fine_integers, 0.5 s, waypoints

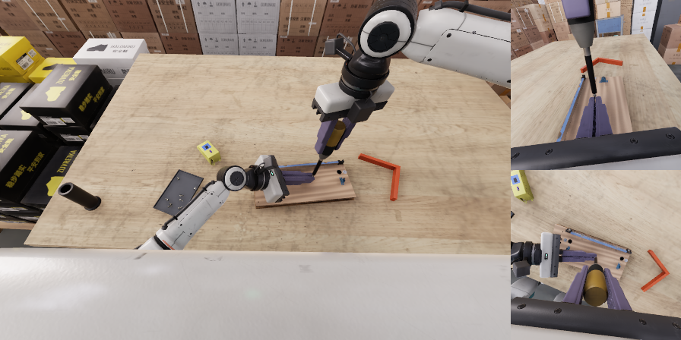R 446 -172 205, 0 0 -100, 28 -96 0, 34. L 443 -160 47, 25 -87 -43, -96 -28 0, 2. Base. Camera 138 1 593, 52 1 -86, 1 -100 0
44589,-17201,20467,31062,4520,42,3379,44256,-16025,4669,17808,-13310,11193,193,0,0,0

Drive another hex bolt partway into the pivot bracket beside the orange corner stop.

44638,-17325,19694,31065,4511,43,2425,44232,-16024,4691,17796,-13302,11210,286,-4,-2,1
